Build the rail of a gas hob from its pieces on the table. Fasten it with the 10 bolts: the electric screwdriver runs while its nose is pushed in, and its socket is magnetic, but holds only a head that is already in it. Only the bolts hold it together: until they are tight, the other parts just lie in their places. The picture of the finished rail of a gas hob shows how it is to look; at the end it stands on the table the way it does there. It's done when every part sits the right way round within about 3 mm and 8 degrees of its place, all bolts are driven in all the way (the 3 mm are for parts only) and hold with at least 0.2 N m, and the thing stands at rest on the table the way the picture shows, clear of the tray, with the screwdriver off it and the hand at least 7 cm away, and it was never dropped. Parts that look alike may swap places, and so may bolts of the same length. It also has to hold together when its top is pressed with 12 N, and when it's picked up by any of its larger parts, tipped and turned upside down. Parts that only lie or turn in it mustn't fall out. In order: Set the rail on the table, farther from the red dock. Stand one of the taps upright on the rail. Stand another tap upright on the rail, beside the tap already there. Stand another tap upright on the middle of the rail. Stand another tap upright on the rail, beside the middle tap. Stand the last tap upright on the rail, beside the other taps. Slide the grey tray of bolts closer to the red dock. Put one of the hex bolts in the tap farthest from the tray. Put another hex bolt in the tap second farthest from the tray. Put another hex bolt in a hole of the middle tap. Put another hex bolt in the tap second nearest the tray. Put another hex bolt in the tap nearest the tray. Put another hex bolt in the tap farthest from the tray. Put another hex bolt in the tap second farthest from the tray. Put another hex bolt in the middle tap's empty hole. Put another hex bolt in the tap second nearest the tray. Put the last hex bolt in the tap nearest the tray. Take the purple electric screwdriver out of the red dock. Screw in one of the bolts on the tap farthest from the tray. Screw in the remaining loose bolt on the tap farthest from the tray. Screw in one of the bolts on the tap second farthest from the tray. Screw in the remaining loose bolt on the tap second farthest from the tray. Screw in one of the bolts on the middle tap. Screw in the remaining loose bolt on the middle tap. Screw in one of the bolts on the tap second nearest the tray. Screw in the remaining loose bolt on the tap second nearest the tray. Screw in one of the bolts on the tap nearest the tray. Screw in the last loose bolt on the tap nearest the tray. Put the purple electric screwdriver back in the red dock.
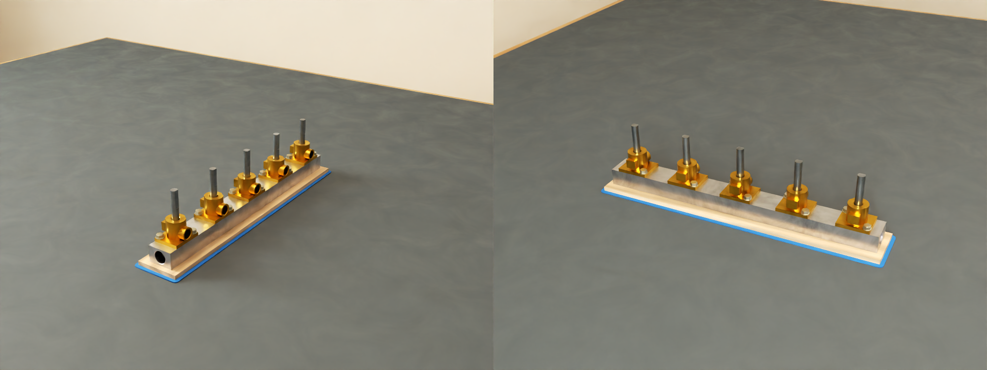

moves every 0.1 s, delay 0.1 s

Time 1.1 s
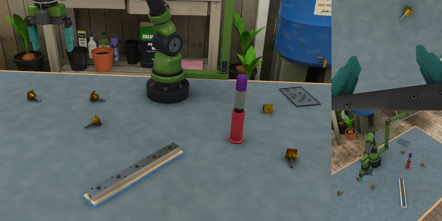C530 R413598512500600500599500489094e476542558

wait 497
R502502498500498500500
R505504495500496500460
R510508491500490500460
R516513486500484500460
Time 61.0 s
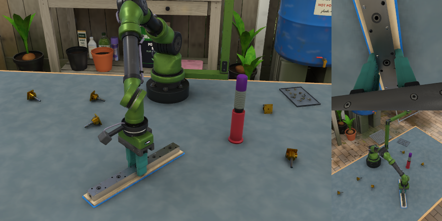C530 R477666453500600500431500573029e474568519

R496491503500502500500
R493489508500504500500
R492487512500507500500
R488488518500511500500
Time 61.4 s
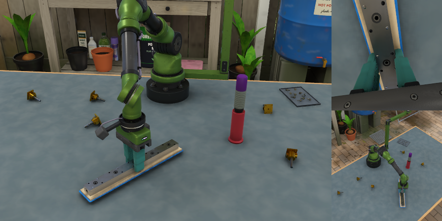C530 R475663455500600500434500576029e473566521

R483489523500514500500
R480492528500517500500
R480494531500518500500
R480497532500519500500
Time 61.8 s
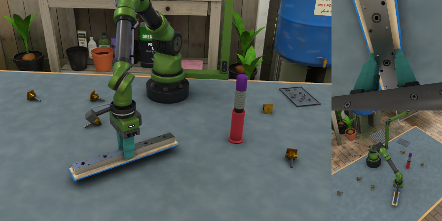C530 R468659466500600499453500588029e472559529

R478499531500519500500
R476501531500519500500
R476502531501518500500
R478504530501517500500
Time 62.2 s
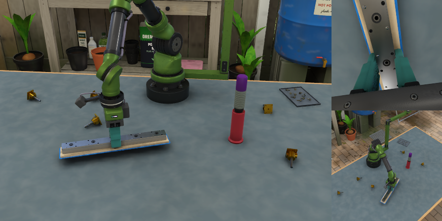C530 R458660480500600499480501598029e471553537

R481506526500515500500
R485507520500511500500
R489506514500507500500
R493506508500505500500
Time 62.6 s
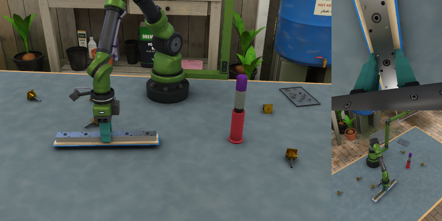C530 R450663490500600500500500600029e469551542

R496506504
R498506502
R499504501
R500502500
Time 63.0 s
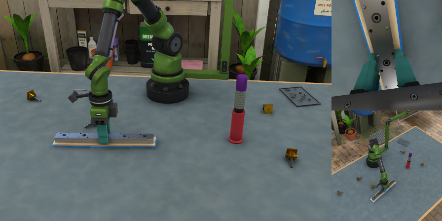C530 R449666491500600499503501600029e468552542

R500501500
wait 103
R500502500500500500517
hold
hold
hold
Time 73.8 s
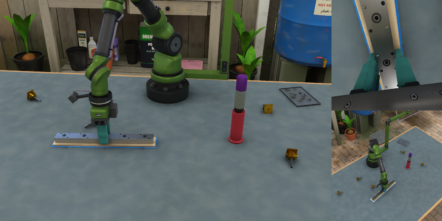C530 R449666491500600500503500600031e468552542

hold
hold
R500498499
R500494499
R499489500500501500500
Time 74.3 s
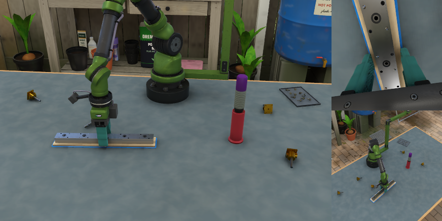C530 R449666491500600500503500600046e468552541

R498485502500503500500
R494482505500508500471
R490481510500514500500
R486483515500521500500
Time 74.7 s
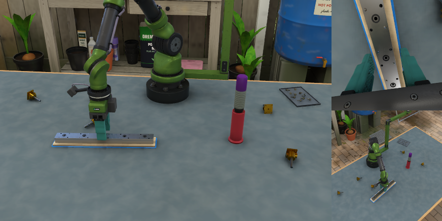C530 R448660492500600500509500600046e470549545

R483487518500527500500
R479491520500532500500
R477494521500534500500
R477495522500534500500
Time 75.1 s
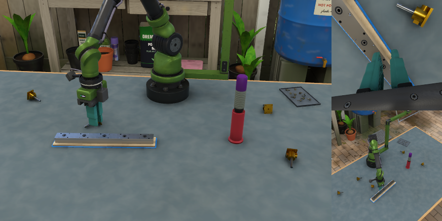C530 R440654500500600499546501589017e472546550

R477495521500534500500
R477496521501534500500
R477497521501534500500
R477498521500534500500
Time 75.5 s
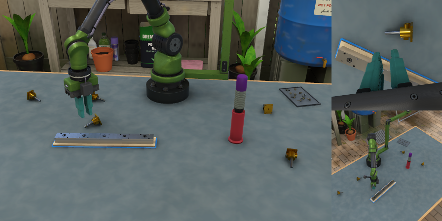C530 R430652509500600500584500555017e472545552

R477500522500534500500
R477501522500534500500
R477501522500534500500
R476501523500534500500
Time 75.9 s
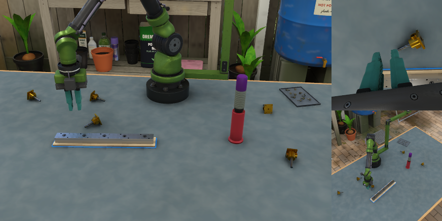C530 R420652518500600500600500506017e470546553

R476500524500534500500
R477500524500534500500
R477501522501534500500
R478502522501534500500
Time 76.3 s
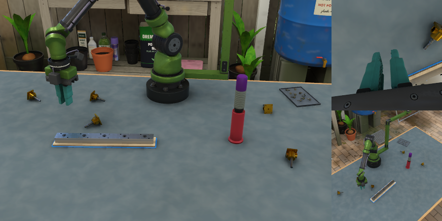C530 R410652528500600500590500456017e467547554

R478502522500534500500
R478503522500534501500
R478505522500534500500
R477505522500534500500
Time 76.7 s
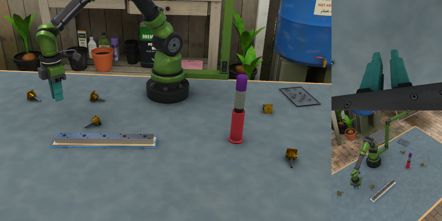C530 R401653538500600500557500418017e462550552

R477504521500534500500
R478505521500534500500
R478507523500534501500
R478509523501533501500
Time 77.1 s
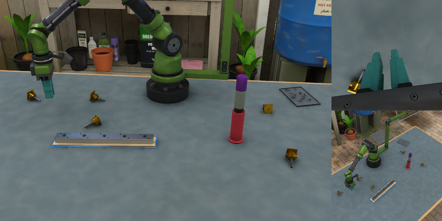C530 R391655547501600500509500400017e455555551

R478510522500532500500
R480510519500527500500
R484510515500521500500
R489509511500515500500e490513495
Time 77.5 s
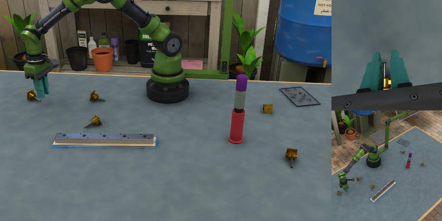C530 R382659556501600500463500407017e448562550

R493506506500508500500
R496503502500503501500
hold
hold
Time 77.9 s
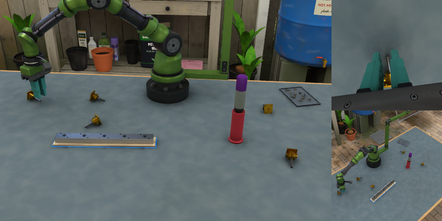C530 R378662559501600500449500414017e444566549

R500500500
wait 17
R500501500
R500503500
R500507500
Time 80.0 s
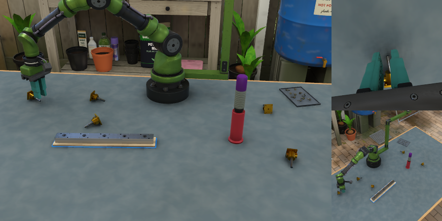C530 R378662559500600500449500414017e444566549

R499511500
R499513500
R499511500
R500507500
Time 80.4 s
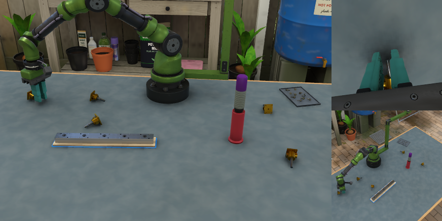C530 R378667559500600500449500414017e443568549

hold
hold
R500500500500500500483
hold
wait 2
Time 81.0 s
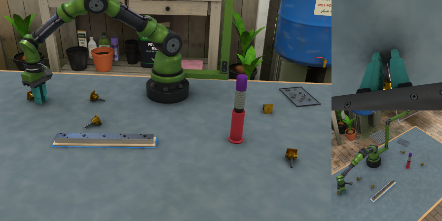C530 R378668559500600500449500414017e442569549

hold
hold
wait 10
R500500500500500500509
hold
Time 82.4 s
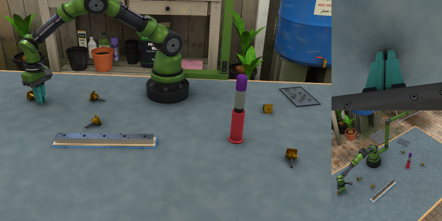C530 R378668559500600500449500414006e442569549

hold
R499497500
R498494500500500499500
R496490501499500499500e499501499
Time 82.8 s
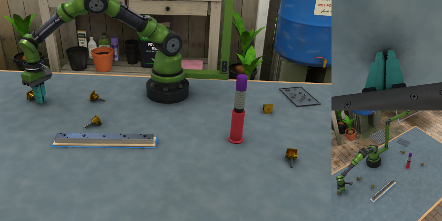C530 R377668559500600500449500414007e442569549

R494487503499500498500
R492486504499500498500e497504500
R490485506499500498500
R489486507499500498509e494508500
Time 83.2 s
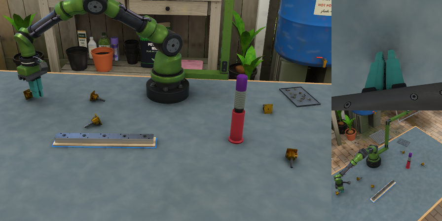C530 R375662561503600498449500414007e441569549

R488488508499501498500e492512499
R487492508499500498500e490514500
R487495509498500499500e489515502
R489498509499500499500
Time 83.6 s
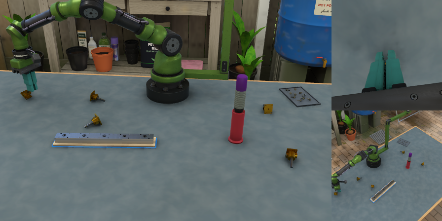C530 R369657564506600496449500414007e438574549

R490500508499500499500
R490502508499500499500e490514506
R491503507
R494503505500500499500e493513502
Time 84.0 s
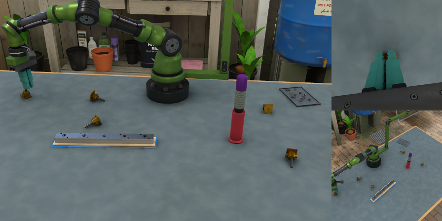C530 R365657567508600494449499414007e434579552

R496502503
R498501500500500499500
R499501500500501500497
hold
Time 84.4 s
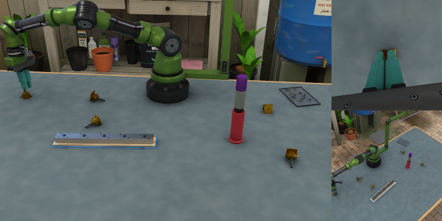C530 R363658568509599495449500414006e432583552

R500500500500500500500
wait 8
R500500500500500500517
hold
hold
hold
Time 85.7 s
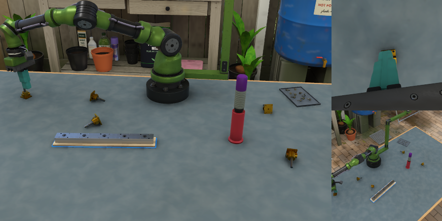C530 R363658568509599494449500414000e432583552

hold
hold
hold
hold
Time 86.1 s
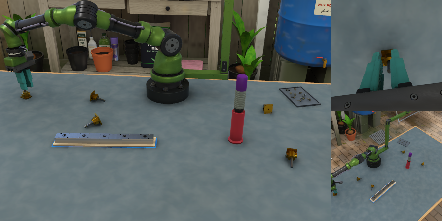C530 R363658568509599495449500414017e432583552

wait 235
R500498500
R500495500
R499490500501500501500e502500495
R498483501501501502500
R497480501501502503505
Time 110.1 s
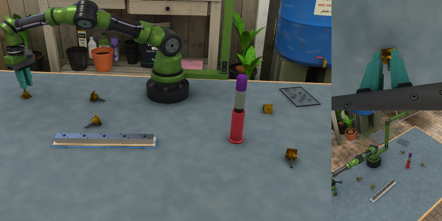C530 R363655569508600495449500414017e432583552

R495481503502503503500
R493489503503503503500
R493499503503503504500
R494510503502502504500
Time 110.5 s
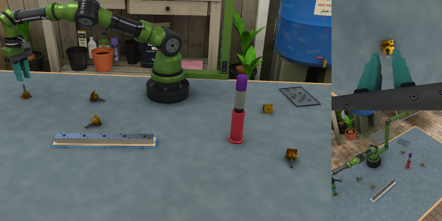C530 R361648569504600498445500416022e433580551

R496519502501501502500
R499522501501501501500e497511494
R501520501
R500515500
